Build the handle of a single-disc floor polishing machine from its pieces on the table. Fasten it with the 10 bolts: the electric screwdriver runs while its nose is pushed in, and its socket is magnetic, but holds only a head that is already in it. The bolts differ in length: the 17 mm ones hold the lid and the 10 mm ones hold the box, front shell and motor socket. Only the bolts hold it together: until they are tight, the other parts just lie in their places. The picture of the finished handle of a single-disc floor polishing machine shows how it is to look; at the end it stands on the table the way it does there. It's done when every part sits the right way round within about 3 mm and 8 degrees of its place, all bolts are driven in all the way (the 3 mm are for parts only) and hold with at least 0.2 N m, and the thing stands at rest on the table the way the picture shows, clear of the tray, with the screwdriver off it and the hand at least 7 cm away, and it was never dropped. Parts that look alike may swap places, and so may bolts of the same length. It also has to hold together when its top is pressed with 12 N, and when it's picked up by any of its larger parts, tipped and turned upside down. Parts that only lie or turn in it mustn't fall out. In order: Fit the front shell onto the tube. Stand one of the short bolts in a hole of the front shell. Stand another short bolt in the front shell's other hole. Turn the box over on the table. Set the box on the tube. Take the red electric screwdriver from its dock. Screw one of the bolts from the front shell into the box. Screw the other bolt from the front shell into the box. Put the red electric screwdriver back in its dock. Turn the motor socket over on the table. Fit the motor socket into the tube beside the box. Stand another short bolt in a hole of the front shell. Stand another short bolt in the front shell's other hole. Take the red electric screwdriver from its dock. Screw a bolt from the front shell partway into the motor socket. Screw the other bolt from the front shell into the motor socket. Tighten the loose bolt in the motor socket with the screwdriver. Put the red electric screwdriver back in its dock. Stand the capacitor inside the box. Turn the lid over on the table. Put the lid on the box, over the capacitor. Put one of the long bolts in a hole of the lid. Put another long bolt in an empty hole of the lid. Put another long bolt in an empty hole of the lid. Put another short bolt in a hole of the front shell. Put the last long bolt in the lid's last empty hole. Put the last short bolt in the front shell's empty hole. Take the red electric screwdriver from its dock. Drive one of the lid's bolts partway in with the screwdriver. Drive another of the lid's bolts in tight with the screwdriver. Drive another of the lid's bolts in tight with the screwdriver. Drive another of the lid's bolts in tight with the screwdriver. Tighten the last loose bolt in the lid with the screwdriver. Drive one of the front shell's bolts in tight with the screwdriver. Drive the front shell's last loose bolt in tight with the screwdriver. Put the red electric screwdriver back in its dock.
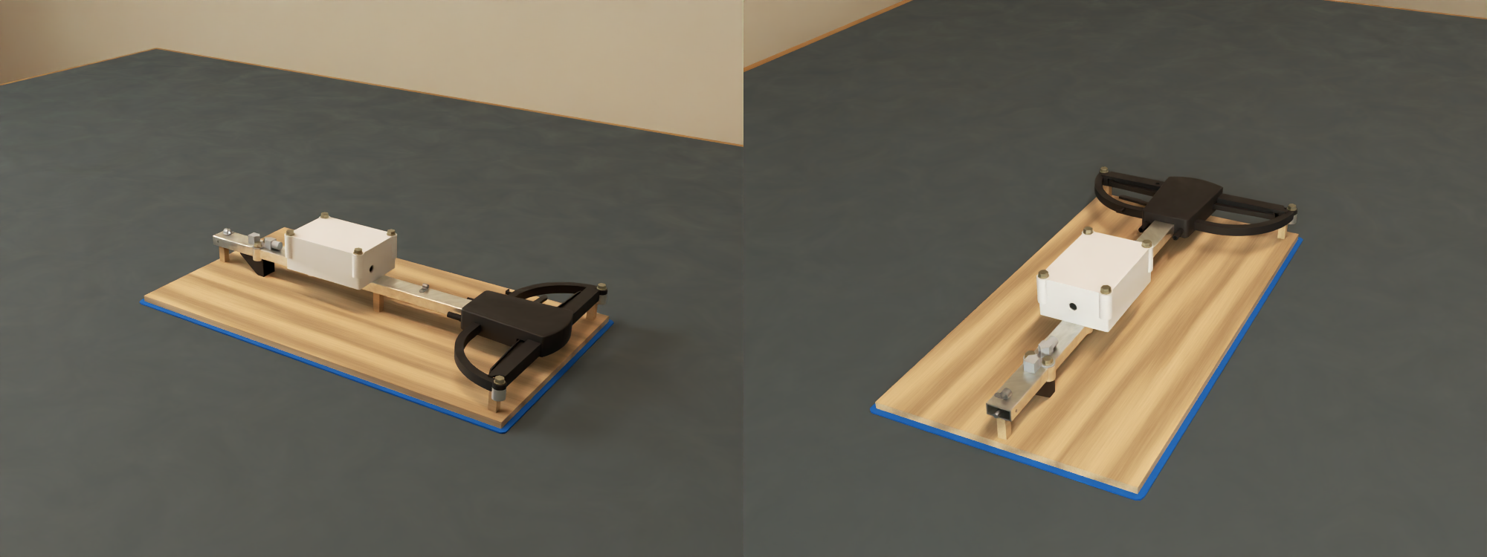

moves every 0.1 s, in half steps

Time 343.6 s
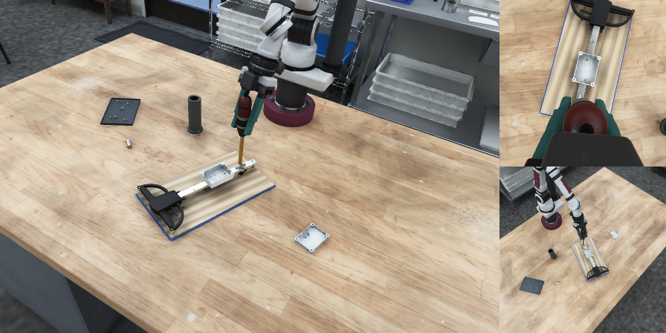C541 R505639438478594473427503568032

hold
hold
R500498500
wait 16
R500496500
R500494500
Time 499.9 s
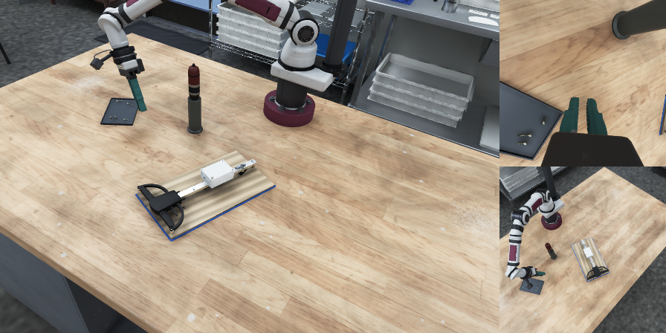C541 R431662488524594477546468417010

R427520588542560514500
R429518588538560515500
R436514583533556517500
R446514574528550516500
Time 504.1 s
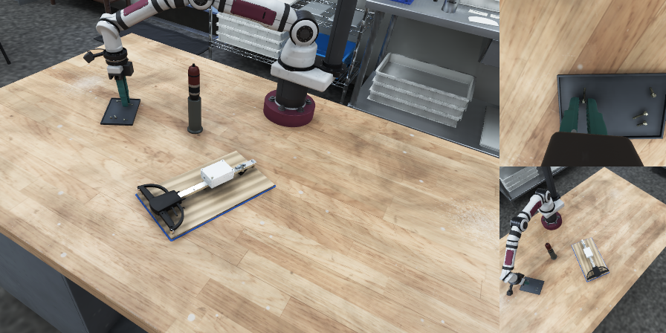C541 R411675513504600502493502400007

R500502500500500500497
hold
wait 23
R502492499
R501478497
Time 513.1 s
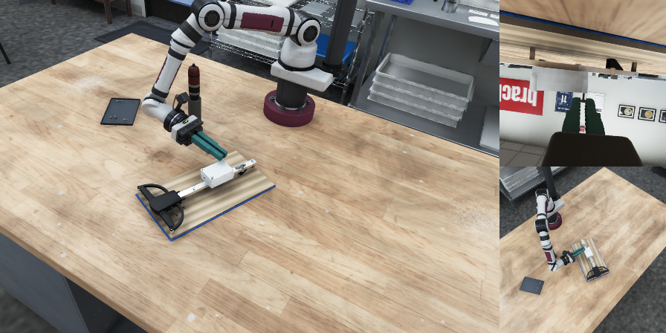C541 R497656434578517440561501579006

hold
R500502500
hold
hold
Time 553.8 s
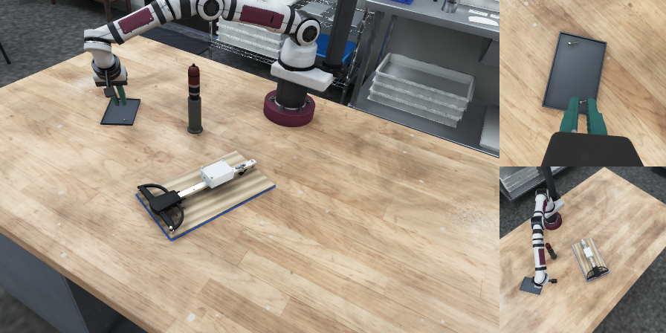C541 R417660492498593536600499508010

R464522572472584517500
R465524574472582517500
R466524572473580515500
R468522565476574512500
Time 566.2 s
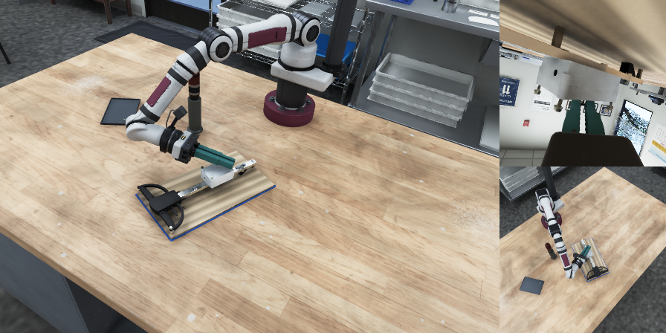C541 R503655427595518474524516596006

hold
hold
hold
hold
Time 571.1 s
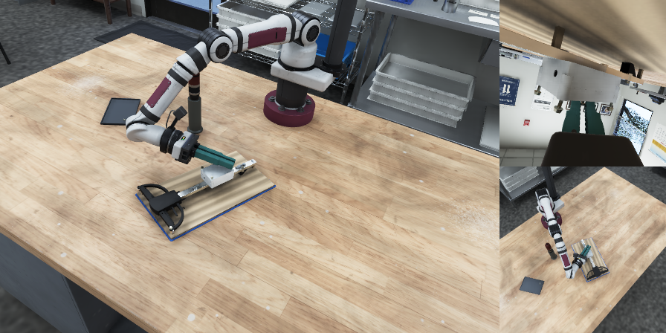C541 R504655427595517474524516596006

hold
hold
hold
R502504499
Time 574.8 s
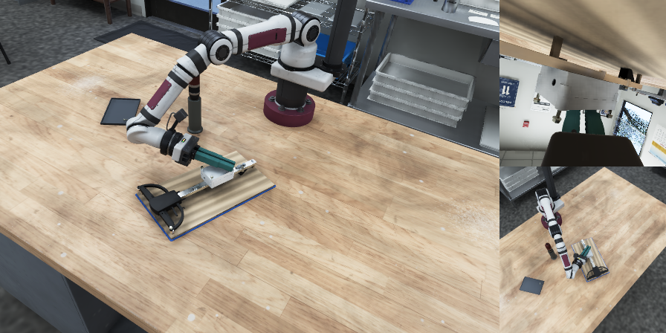C541 R504657427595518474524516596006

hold
hold
hold
hold
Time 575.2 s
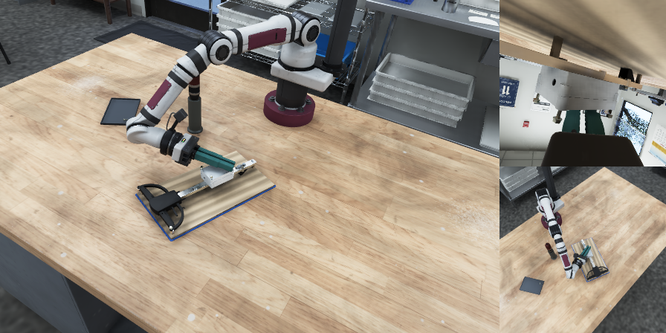C541 R504657427595518474524516596006

hold
hold
hold
R500500500500500500515
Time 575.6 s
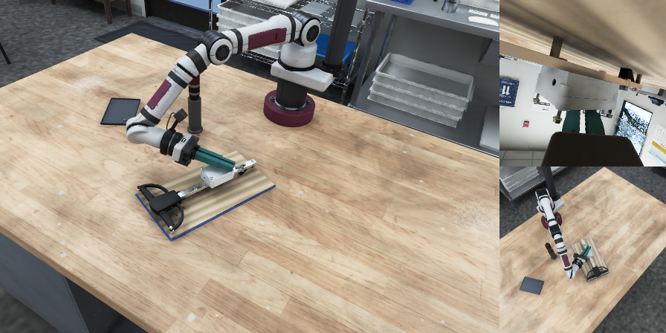C541 R504657427595518474524516596006

R500500500500500500509
hold
hold
hold
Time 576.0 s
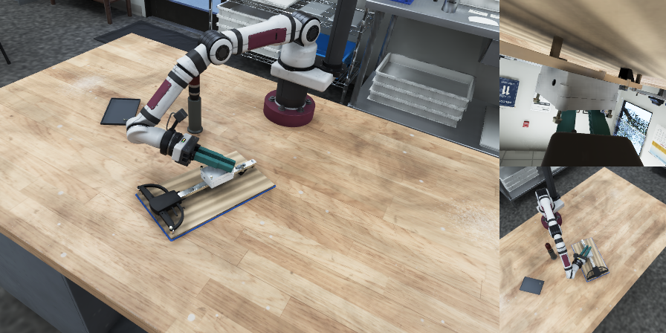C541 R504657427595518474524516596015

hold
hold
R500498500
R500494500
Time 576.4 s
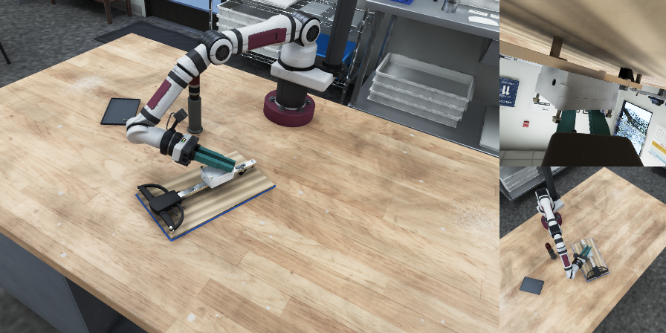C541 R504657427595518474524516596015

R501488502
R501486502
R500482500
R500480500500500500495
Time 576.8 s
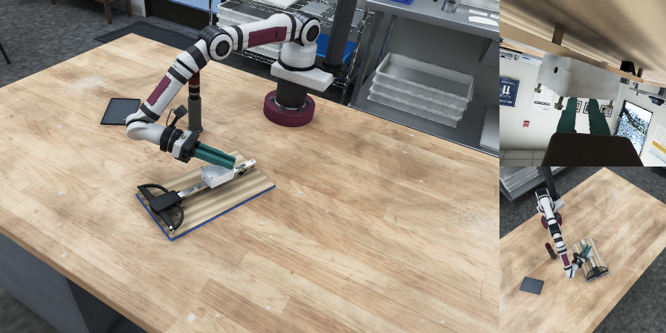C541 R504654427595518474524516596015

R501476502
R492474502504504499500
R468476504514514498500
R439480507527528498500
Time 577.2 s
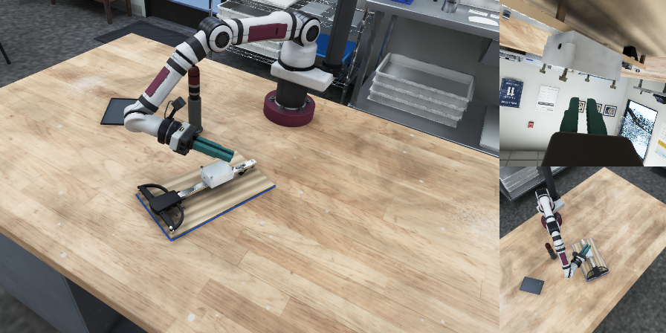C541 R501649428594519470528511595010

R413490515539544496500
R399498524547556495500
R391504535551560496500
R393506540553562496500
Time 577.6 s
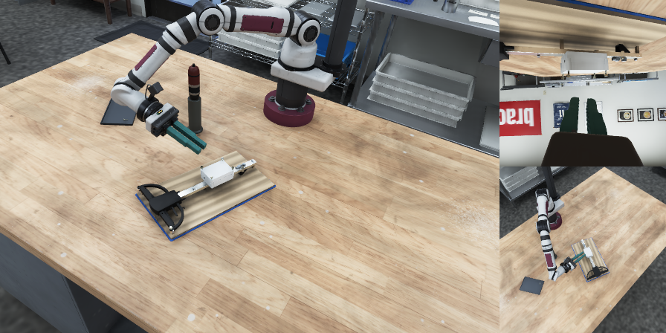C541 R481648431579530446560482578010

R397510546556562497500
R401512546558564496500
R403514550558564496500
R404514556558564496500
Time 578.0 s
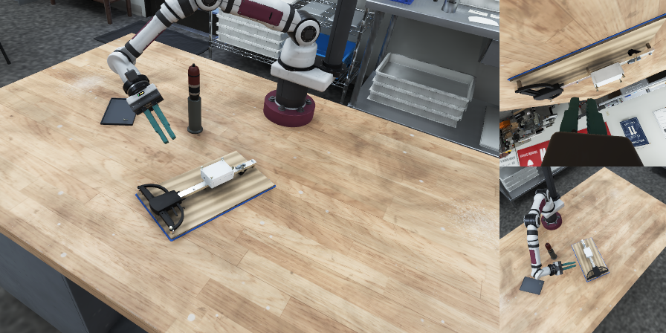C541 R460650440552553433585457531010

R409518563558564498500
R413522568558564498500
R416522573556564499500
R420522578558564498500
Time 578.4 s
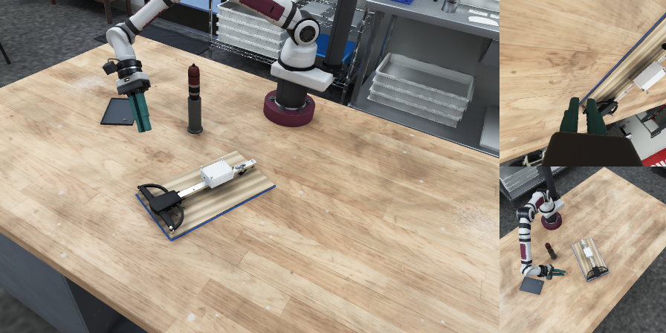C541 R441654453524578442584453472010

R428524582556562499500
R433528585556562497500
R436528588556560497500
R440530588554558497500
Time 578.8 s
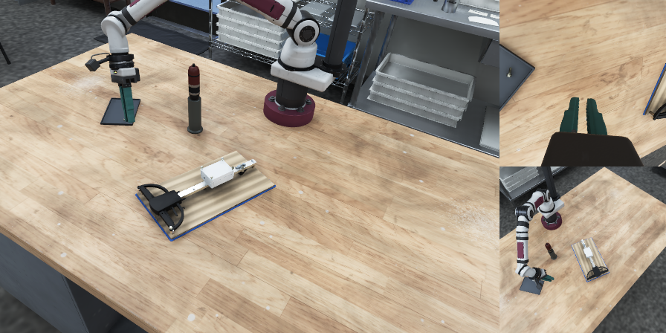C541 R426660470507595470558471424010

R448530586550554499500
R456528579546546500500
R468530563535534499500
R480532542523524501500
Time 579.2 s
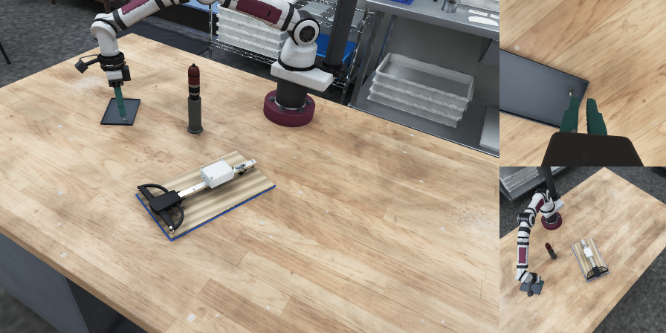C541 R416667486504600498529497404010

R490530522513512500500
R496524508
hold
hold
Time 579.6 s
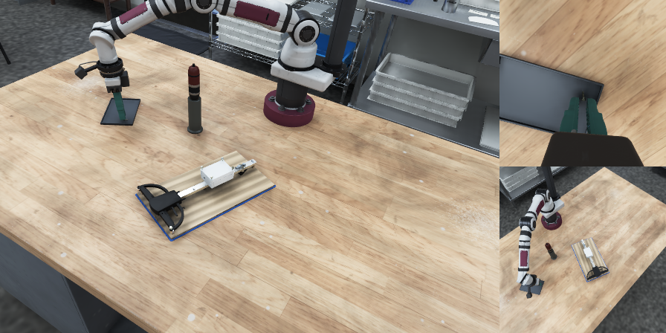C541 R415672490504600503524502403010

hold
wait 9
R500502500
R499504498
R497506499
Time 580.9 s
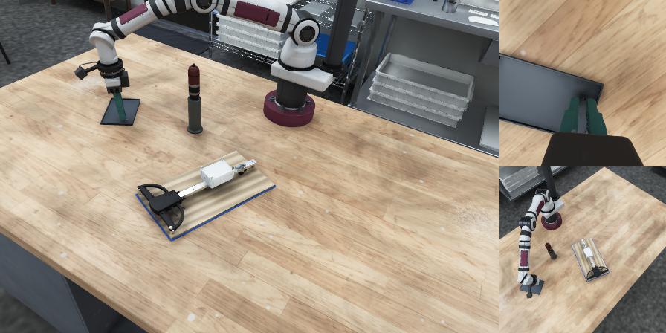C541 R415672489504600503524502403010

R498508501
R500510500501498502500
R500510500
R497508499
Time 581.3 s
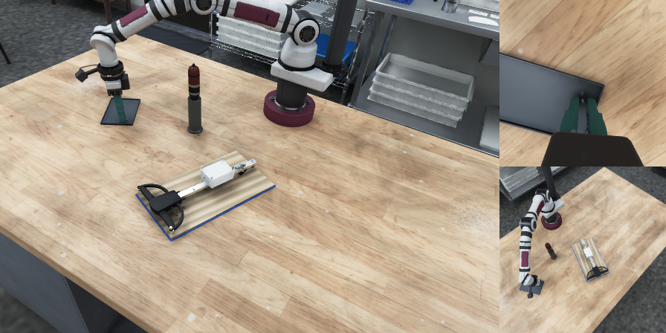C541 R415674489503600503525502403010

R498506501
R500504500
hold
hold
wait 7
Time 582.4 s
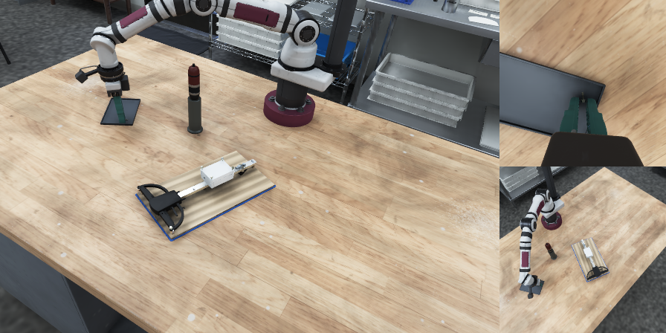C541 R414675489503600503525502403010

R500502500499500498496
hold
hold
R500502500500498500497
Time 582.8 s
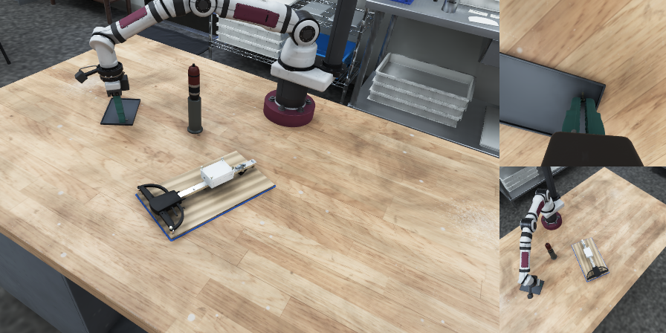C541 R414675489503600503525502403006

hold
hold
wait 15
R502498499
R502488499
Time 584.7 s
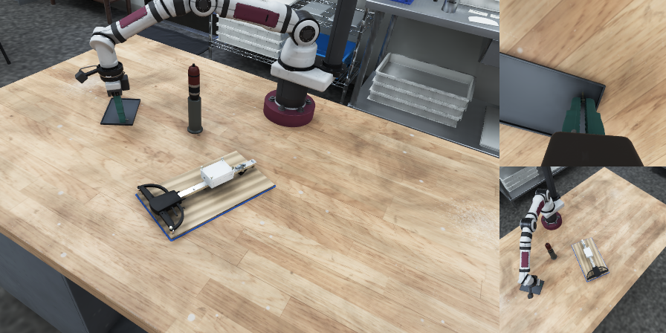C541 R415674489503600503525502403006

R503474491497498503500
R509464474489490506500
R516464453478478509500
R527476428464466513500
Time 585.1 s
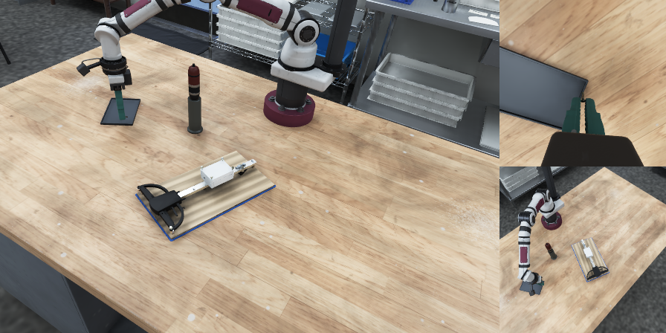C541 R417667482498600492536493407006

R536486409453458517500
R539488399449456518500
R540486397448454521500
R541484399446454522500
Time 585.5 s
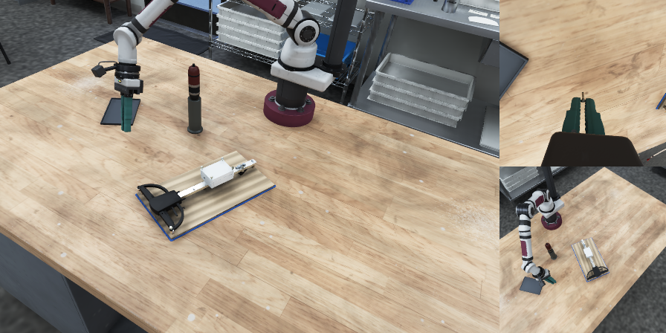C541 R426664461493590457565472430006

R540484401446454522500
R535484400446454522500
R536484396446454522500
R540484395446452522500
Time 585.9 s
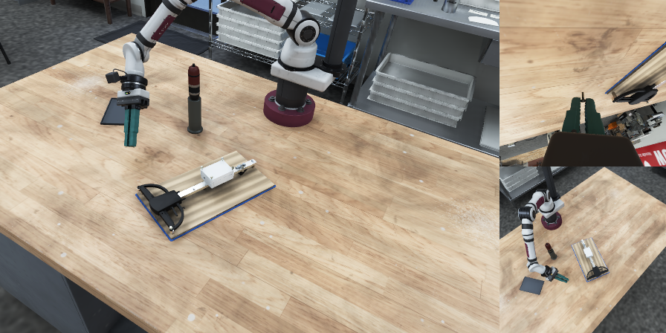C541 R435661441500568427588464467006

R540484397446452522500
R539484397446454522500
R532486404448456521500
R528488411453460517500
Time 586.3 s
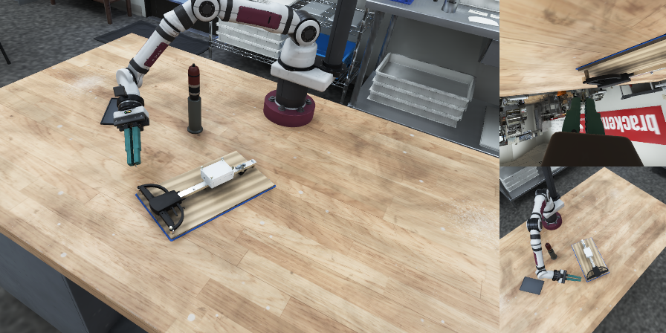C541 R443657421520540410596474510006

R527494426461468515500
R520508450472480511500
R512518471483488505500
R505522488
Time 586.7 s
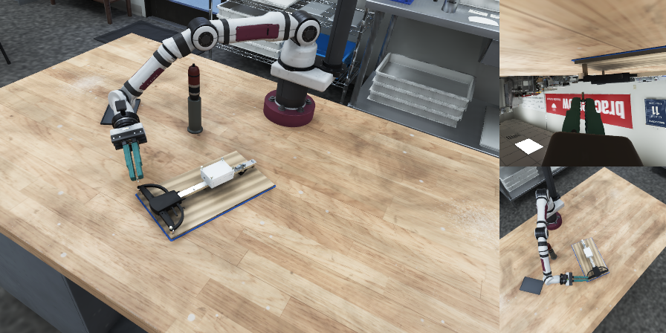C541 R447659412531526409595483528006

R501518496
hold
hold
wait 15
R500502500
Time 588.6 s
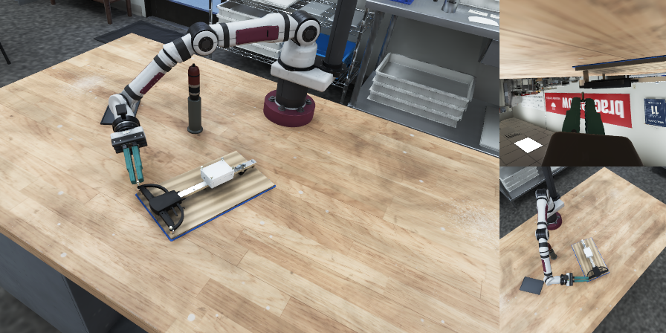C541 R447661412531526408595483527006

R500504500
R500504500
R500504500
R500504500
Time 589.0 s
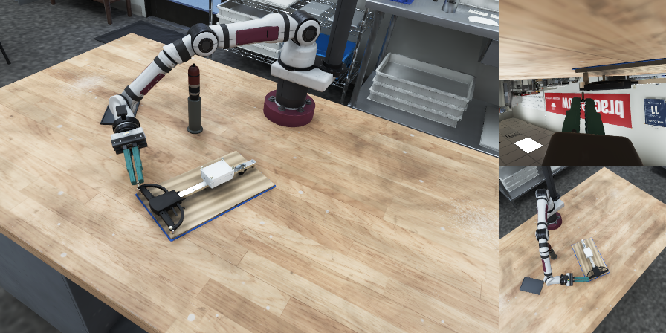C541 R447662412531526408595483527006

R502504499
R502504499
R500506500
hold
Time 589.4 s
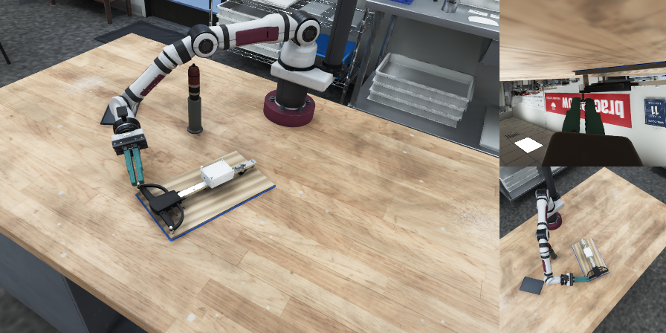C541 R447663412531526408595483527006

hold
hold
hold
hold
hold
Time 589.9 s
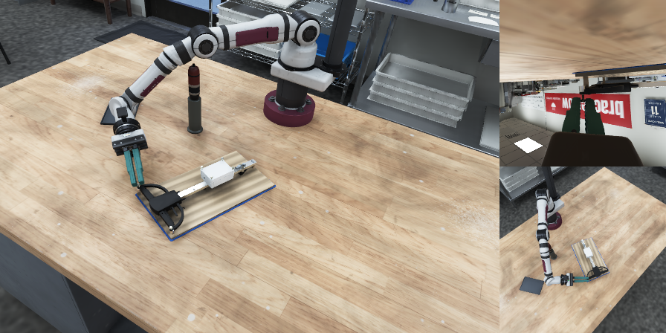C541 R447663412531526408595483527006

hold
hold
R500502500
R500504500
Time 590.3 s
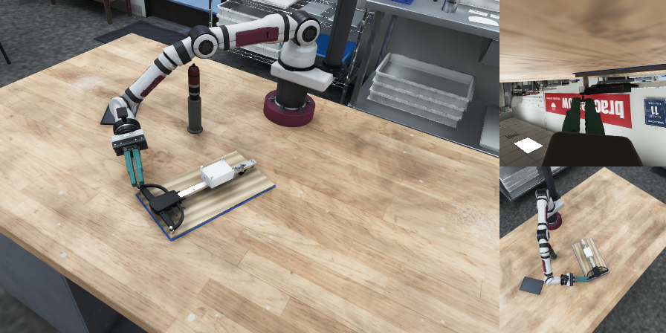C541 R447663412531526408595483527006

R500504500
R500504500
hold
hold
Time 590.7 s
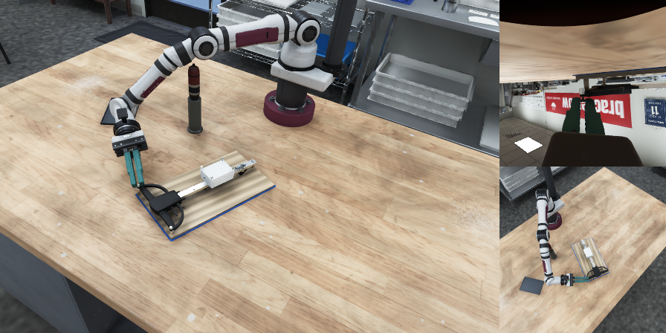C541 R447664412531525408595483527006

hold
hold
hold
hold
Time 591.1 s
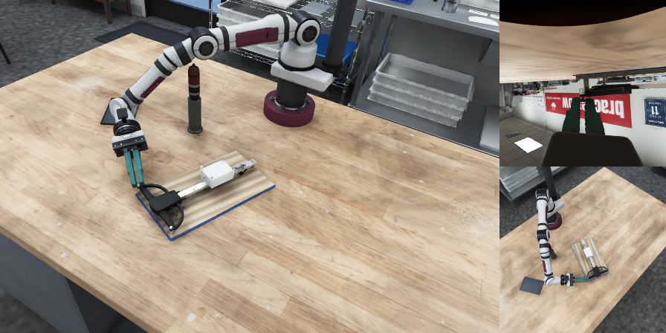C541 R447664412531525408595483527006

hold
hold
hold
hold
hold
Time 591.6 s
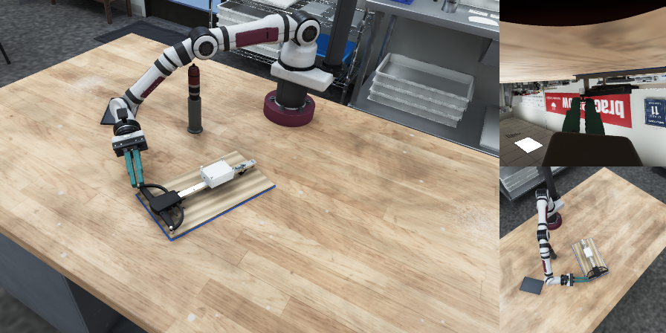C541 R447664412531525408595483527006

hold
hold
hold
hold
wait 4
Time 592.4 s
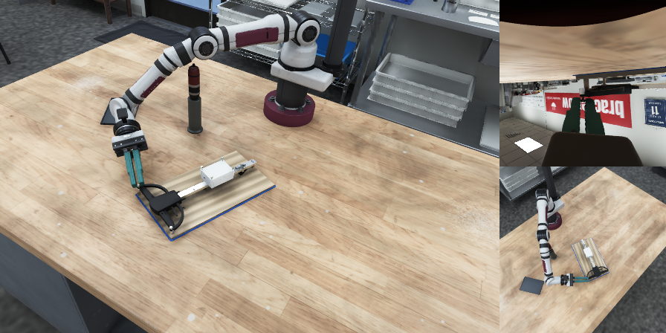C541 R447664412531525408595483527006

hold
hold
hold
hold
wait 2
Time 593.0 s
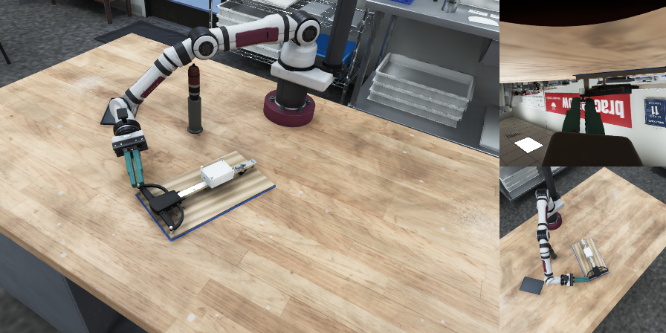C541 R447664412531525408595483527006

hold
hold
hold
hold
hold
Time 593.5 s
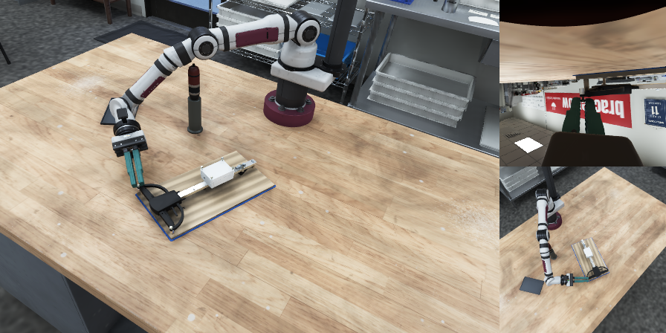C541 R447664412531525408595483527006

hold
hold
hold
R500502500500500500514
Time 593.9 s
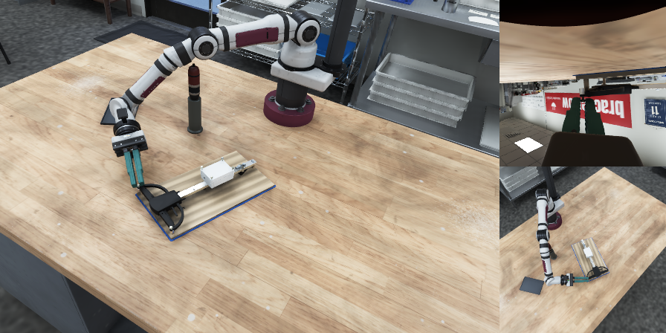C541 R447664412531525408595483527006

R500502500500500500509
hold
hold
R500498500
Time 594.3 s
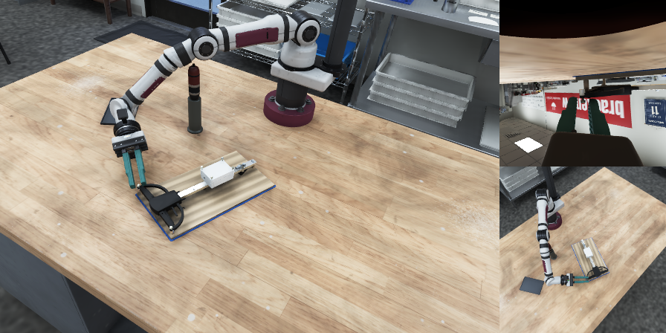C541 R447664412531525408595483527015

R500494500
R500492500
R502488499
R502486499
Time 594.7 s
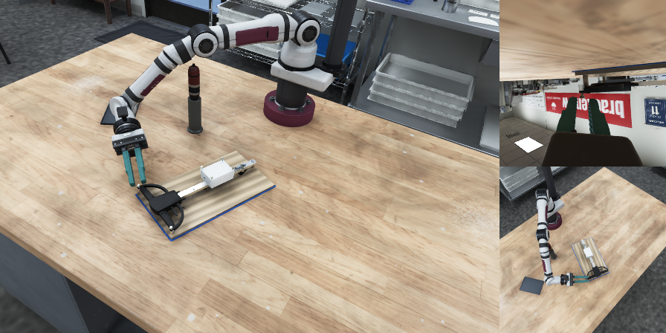C541 R447662412531525408595483527015

R499482498
R500478500500500500540
R500476500500498500540
R501472504501498504537
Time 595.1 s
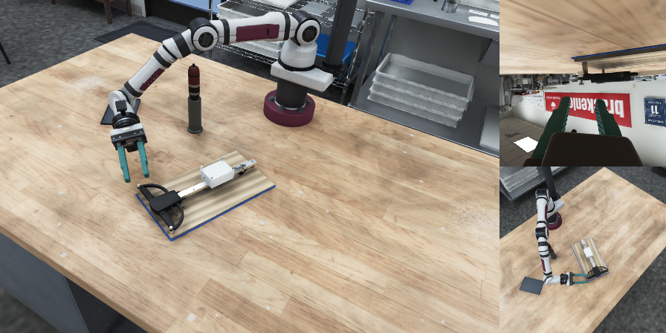C541 R447658412531526408595484528041

R510464518507494510500
R520456536516488518500
R535452556526480529500
R547454573534472540500
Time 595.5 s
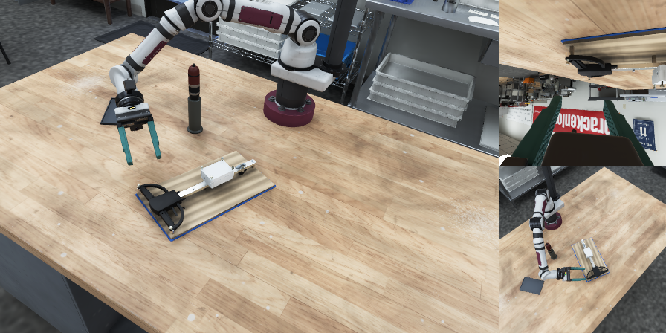C541 R453649420533543416594496535056

R552456584539468544500
R554460590542466545500
R554462590544466547500
R554466590544466547500
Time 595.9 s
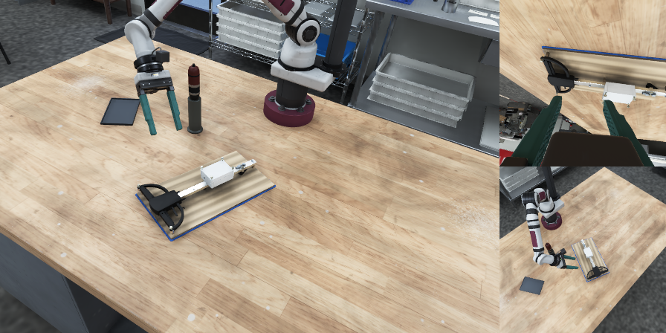C541 R464641439528575440583513555056

R552472590546464546500
R552476590547464548500
R552480590547464550500
R553484592547466548500
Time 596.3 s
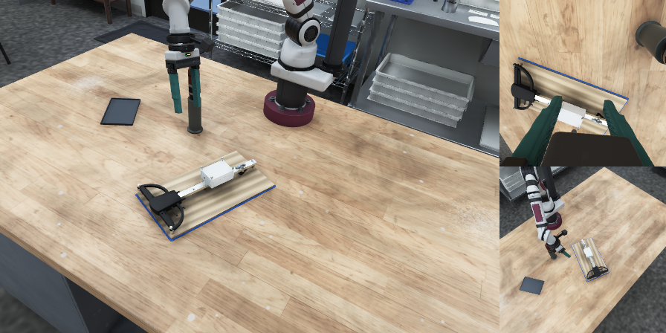C541 R475637458507596472561518577056

R553490594549466547500
R551494593547468548500
R546500584542470545500
R536504573535474537500
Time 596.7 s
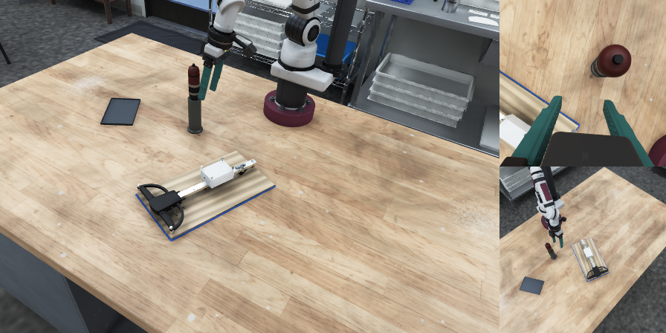C541 R485637477476597499537510592056

R515512554528482527500
R495516537518488515500
R486514521511494507500
R487510511
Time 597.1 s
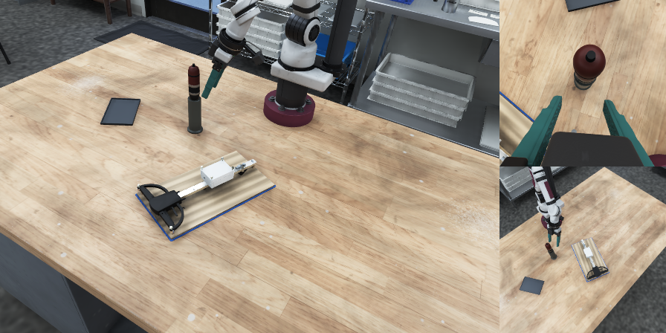C541 R484640484466594508529503596056

R490504503
hold
hold
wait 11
R497502503
